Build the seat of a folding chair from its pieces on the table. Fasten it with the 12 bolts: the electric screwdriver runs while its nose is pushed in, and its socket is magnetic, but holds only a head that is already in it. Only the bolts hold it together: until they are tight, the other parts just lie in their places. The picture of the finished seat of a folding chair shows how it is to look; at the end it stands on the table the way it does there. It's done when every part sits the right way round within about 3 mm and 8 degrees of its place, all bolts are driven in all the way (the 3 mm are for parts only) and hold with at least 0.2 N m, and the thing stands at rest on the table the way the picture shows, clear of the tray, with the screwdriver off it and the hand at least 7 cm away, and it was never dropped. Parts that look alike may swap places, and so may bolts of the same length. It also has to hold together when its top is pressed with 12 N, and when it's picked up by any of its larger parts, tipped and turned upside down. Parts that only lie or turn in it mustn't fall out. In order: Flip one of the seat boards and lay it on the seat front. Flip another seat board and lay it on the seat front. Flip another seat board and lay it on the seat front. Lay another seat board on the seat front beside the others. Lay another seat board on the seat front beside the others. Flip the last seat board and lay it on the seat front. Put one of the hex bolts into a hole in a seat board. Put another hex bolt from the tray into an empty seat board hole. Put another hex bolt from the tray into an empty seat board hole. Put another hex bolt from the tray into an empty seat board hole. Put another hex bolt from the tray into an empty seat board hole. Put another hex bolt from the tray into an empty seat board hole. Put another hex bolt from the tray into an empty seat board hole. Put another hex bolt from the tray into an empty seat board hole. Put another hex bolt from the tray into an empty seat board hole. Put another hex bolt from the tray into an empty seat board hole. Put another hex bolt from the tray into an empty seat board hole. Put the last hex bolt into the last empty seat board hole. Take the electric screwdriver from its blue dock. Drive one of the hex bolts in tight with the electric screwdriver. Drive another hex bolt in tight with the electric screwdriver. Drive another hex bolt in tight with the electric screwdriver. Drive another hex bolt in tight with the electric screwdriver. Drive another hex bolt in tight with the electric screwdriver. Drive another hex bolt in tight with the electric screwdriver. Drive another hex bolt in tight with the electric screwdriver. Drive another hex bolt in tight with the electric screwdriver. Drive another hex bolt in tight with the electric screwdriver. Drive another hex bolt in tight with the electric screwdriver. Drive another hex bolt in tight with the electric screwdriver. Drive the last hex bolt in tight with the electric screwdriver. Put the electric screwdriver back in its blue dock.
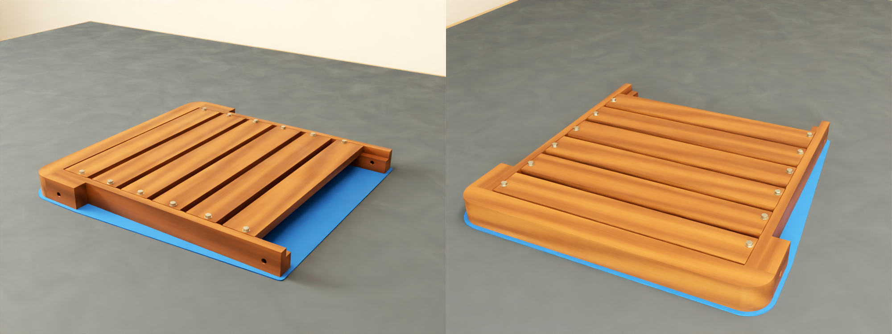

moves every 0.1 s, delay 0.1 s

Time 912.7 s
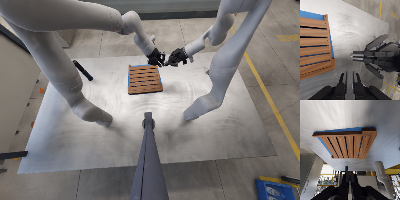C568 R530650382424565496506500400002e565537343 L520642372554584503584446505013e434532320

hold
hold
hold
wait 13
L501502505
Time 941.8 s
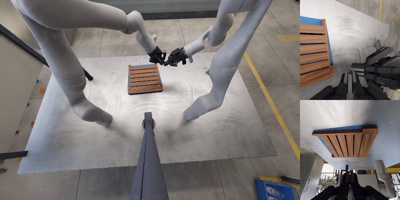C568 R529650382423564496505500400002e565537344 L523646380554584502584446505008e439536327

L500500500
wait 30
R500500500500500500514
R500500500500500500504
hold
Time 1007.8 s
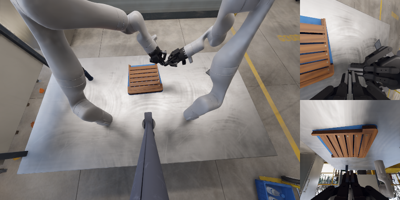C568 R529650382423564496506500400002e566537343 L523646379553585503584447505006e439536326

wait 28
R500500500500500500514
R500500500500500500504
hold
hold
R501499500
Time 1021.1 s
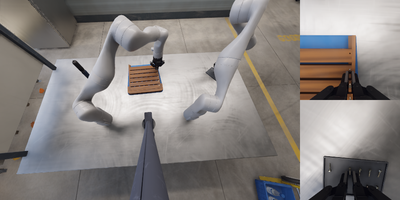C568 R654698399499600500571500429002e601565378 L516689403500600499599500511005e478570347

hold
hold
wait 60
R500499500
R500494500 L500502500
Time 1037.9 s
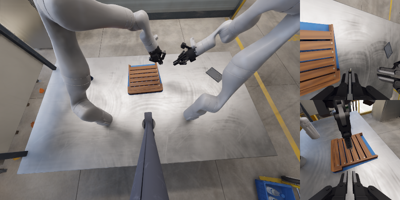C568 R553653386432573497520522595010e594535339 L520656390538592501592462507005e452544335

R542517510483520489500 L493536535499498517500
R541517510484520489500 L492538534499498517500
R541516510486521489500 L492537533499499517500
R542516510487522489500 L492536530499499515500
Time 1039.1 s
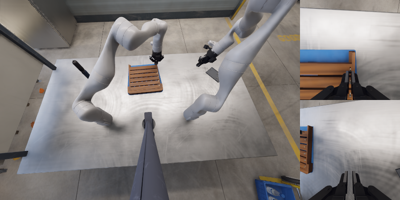C568 R606672398467594499594533512010e594544357 L515686414500600499599500511005e477575353

R543516511493525490500
R543515513494525490500
R542516512496525490500
R542515512497525490500e496517521
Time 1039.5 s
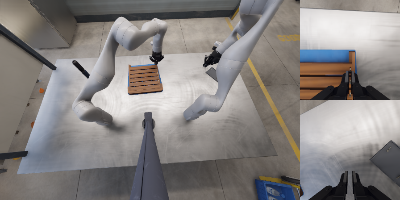C568 R625679403480598499595519474010e594551366 L515686414500600499599500511005e477575353

R542516510498526490500
R541516510498525490500
R536517507498522491500
R527516506499516493500
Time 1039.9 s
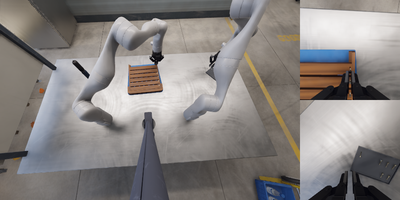C568 R642686407494600500580505440010e594559375 L515686414500600499599500511005e477575353

R517513503500510496500
R508509501500505498500
hold
hold
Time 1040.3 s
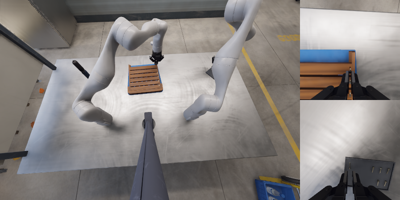C568 R649690409499600500571501430010e594563378 L515686414500600499599500511005e477575353

R499500500
hold
hold
hold
hold
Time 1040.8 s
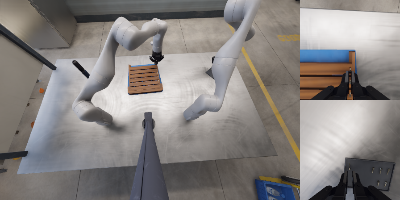C568 R648691409499600500572501430010e594563378 L515686414500600499599500511005e477575353

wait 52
R501501500500500500503
R504507503503503503503 L500501500499500501500
R508514507506506506503 L500502499499500503500
R508517506506506506495 L501505499498500505500
R504515505505503505500 L502506499498500506500
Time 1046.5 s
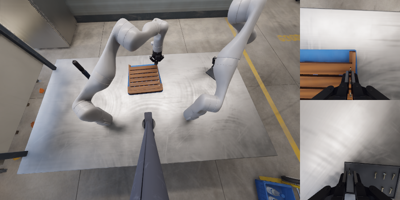C568 R651695411493600506567509426011e602565378 L515686414496600498599504511005e478578354

R502510502 L501506499498500505500
R502505500501501501500e503504503 L501504500
R501501499 L500503501
R502502497 L500503500
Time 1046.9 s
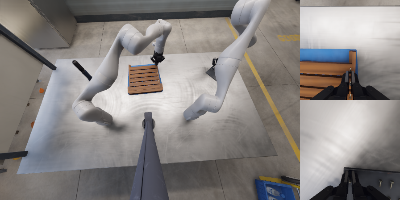C568 R652698411491599509565513425007e605567379 L515688414492600496599508511005e481582355

R502502496497500498500
R501502498495500495500
R499502499494500494500
R499502500494500495500
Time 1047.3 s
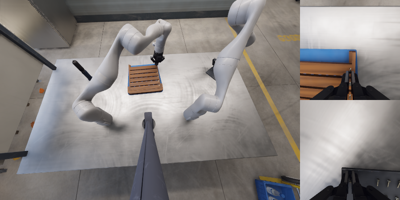C568 R652698411496600504566505425006e600568381 L515688414492600496599508511005e481582355

R500502500495500497500
R500502500
hold
L500503499
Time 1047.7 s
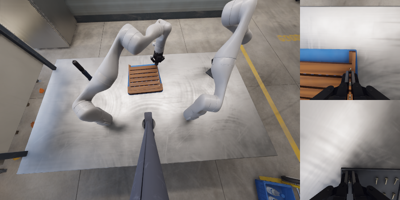C568 R652698411499600499566500425006e597570383 L515688414492600496599508511005e481582355

R500502500500500500495
hold
hold
hold
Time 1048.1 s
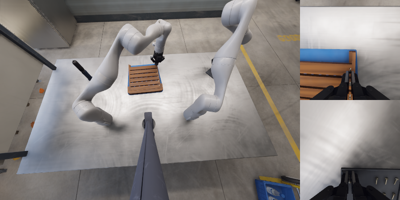C568 R652698411499600499566500425002e597570383 L515688414492600497599508511005e481582355

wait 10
L499502500
L499501500
L498501500
hold
L498501500
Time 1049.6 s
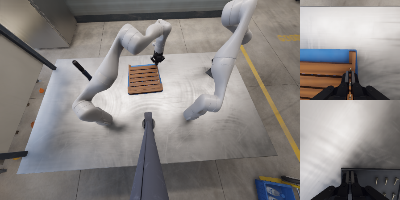C568 R652698411499600499566500425002e597570383 L515688414492600496599508511005e481582355

L499501500
L500501500
hold
L500501500
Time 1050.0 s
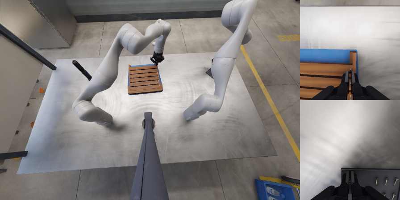C568 R652698411499600499566500425002e597570383 L515689414492600496599508511005e481582355

hold
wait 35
R500499500 L500501500
R500493500 L500503500
R499483500 L500504500
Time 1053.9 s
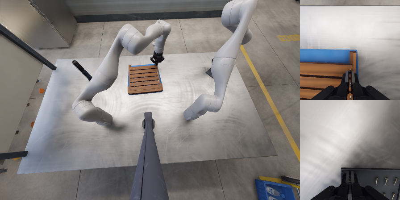C568 R652698410499600499566500425002e597570383 L515689414492600496599508511004e481582355

R499472502 L500504500
R492470500500501501500 L499502500500500500514
R480472497499503504500 L499501500500500500506
R467477492498505507500
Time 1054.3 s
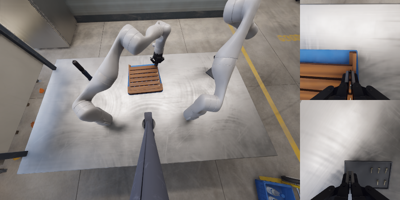C568 R648686410496600500564502423002e593562378 L515690414492600496599508511006e481583356

R457482488497507509500
R450485488497507510500e483485488 L501498500
R447485488497507511500 L501494500
R447484488497508511500 L501486497500500499500
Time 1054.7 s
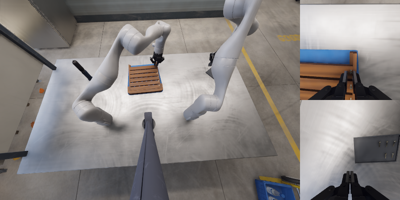C568 R628678405483598497555507417002e587556372 L515689414492600496599508511012e481583356

R447484488498508511500 L501476492501501496500
R445485488498508511500e485486485 L503470483501501492500
R446485487497508511500 L505466474501501489500
R447486487497508511500 L506465468501501486500
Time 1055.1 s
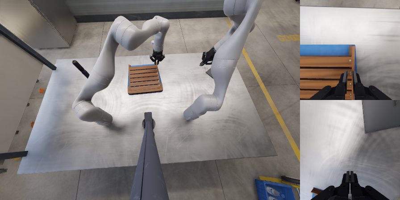C568 R605672400467594497543512411002e580549365 L516678407502600497600498510012e474568349

R447486487497508511500 L505463465502501484500e467448468
R447486487496507511500 L504463464502500484500
R447484487495507511500 L504463462501501484500
R448485487495507511500 L504463463501501485500
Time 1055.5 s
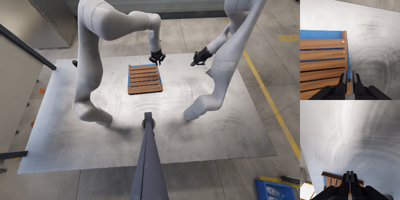C568 R582665394452588496531512406002e575544357 L518662391525597500596475508012e459547335

R448486487495506511500e489493488 L502463466502501485500
R448487487495506511500 L503464466502501484500
R448485488494507511500 L502466470501501485500
R448484488494507511500 L503472474501501488500
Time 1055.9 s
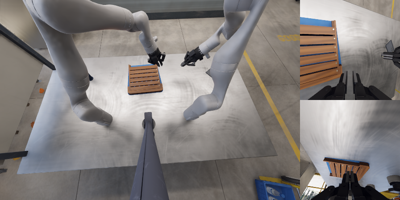C568 R560659389439579495519509402002e571540352 L519647377546589502589454506012e442535323

R447484489494506510500 L503480482500500491500
R448484489495506510500 L501489490500500495500
R450485488495506510500 L500496497
R459488490496506509500e492497491
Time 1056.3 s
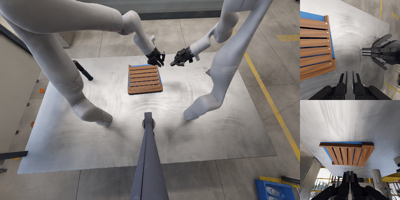C568 R538653384428569495509502400002e568537345 L520642372553585503584447505012e436532318

R471491493497504507500
R484494497
R494498499500501502500
hold
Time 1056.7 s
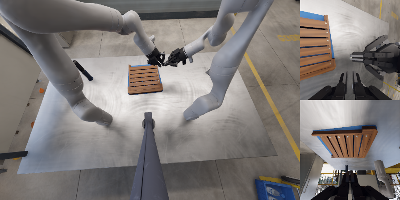C568 R529650382423564496506500400002e566537343 L520642372553585503584447505012e436532318

R501500500
hold
hold
hold
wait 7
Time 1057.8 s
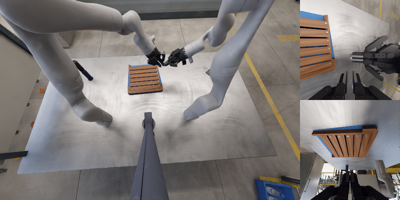C568 R529650382423564496505501400002e566537343 L520642372553585503584447505012e436532318

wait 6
L501501503
L503503510
L505506515
L506509516
L506509513
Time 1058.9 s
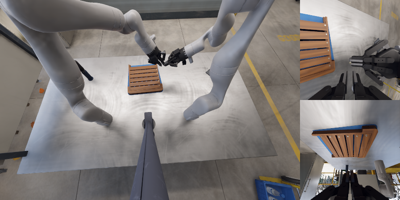C568 R529650382423564496505501400002e566537343 L522644376553585503584447505012e439534323

L504507508
L503504503
hold
hold
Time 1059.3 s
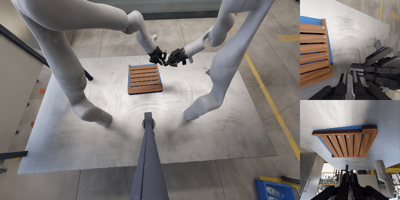C568 R529650382423564496505501400002e566537343 L523646379553585503584447505012e440536326

hold
L500500500500500500497
hold
L500500500
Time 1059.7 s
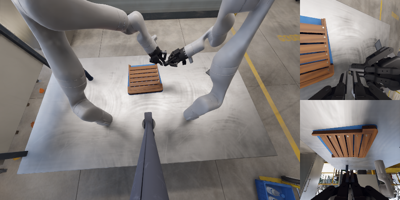C568 R530650382423564496505501400002e566537343 L523646379553585503584447505008e440536325

hold
L500500500500500500492
hold
hold
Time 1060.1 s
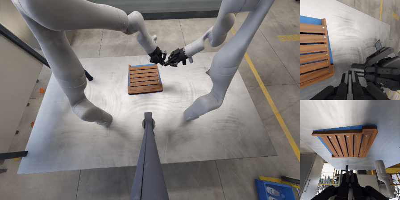C568 R530650382423564496505501400002e566537343 L523646379553585503584447505006e440536325

hold
hold
hold
hold
hold
hold
L500500500
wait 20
R500500500500500500514
R500500500500500500504
hold
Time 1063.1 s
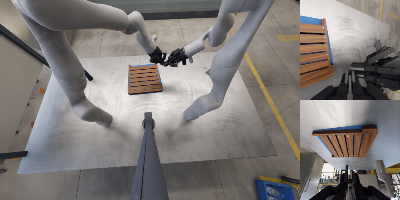C568 R529650382423564496505501400020e566537343 L523646379553585503584447505005e440536325

hold
hold
hold
R503499501
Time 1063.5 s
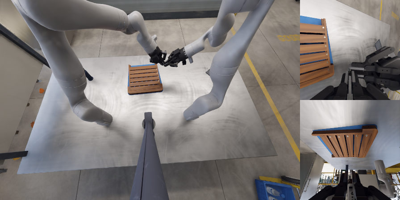C568 R529650382423564496505501400010e566537343 L523646379553585503584447505005e440536325

R510496501
R521496501500499498500 L497501501
R535498501502497496500 L491505503500500502500
R546504501504496494500 L480510507500500505500
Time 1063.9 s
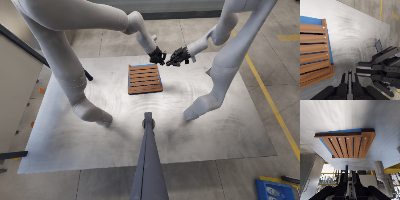C568 R536649382424565496506501400010e568536343 L522647380553585503585447505005e440536325

R550510500504495491500 L468516511499500508500
R551516499505493490500 L459521515499499509500
R553518500505493489500 L455525517498499510500
R553518499505493489500e507505510 L453526518499499511500
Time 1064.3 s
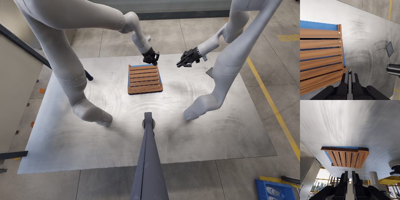C568 R560654382435576495516508402010e574537346 L506655386542591502591458507005e440537329

R552519500505493488500 L451526519499499512500
R553520500506493488500 L451524518499499512500
R553519501506493489500 L452524518499499512500
R553519501505494489500 L453523518499499512500
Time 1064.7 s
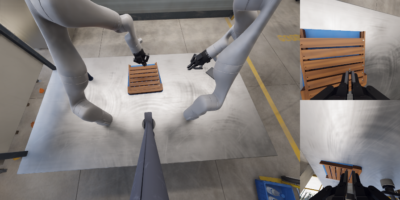C568 R583662382448586497527513405010e578539350 L485666393526597501596474508005e441540335

R551519500504493488500 L452523518499499512500
R551518500504493488500e508507512 L452523517499499512500
R551519501503492489500 L453524517500499511500
R553519501503492489500 L458525516500499510500e511515517
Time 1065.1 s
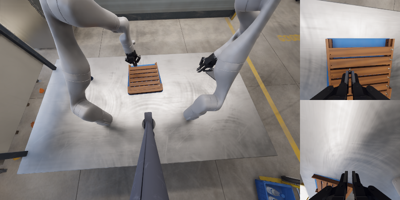C568 R605670382463593497539513409010e583543356 L464676401509600500599491510005e444545343

R552518501503492488500 L466524512500499508500
R552516501503492488500 L478521506500500506500
R552517501502492488500 L489516503
R553518502502493488500 L497510501
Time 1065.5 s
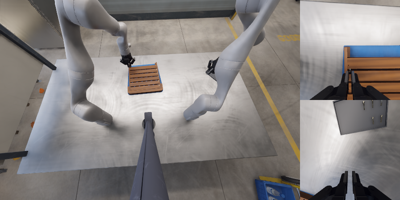C568 R627678382479598497552508415010e590547362 L454685404501600499599499510005e447550349

R553518502503492488500e514513514 L500504500
R550518501503492489500
R544519501502493490500
R533517501502495492500
